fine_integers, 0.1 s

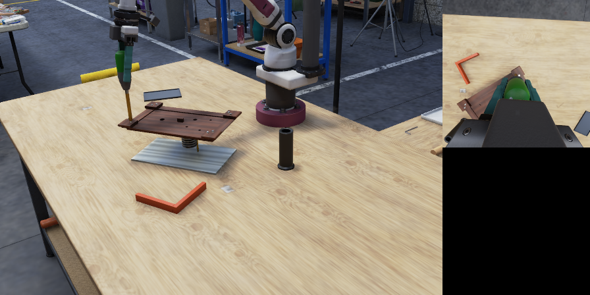R 527 -25 265, 21 1 -98, -4 -100 -2, 37. Camera 957 1205 667, -45 -77 -45, -84 53 -6
52719,-2492,26495,-31128,716,-3322,3743

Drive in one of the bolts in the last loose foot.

52717,-2491,26223,-31156,717,-3291,2744
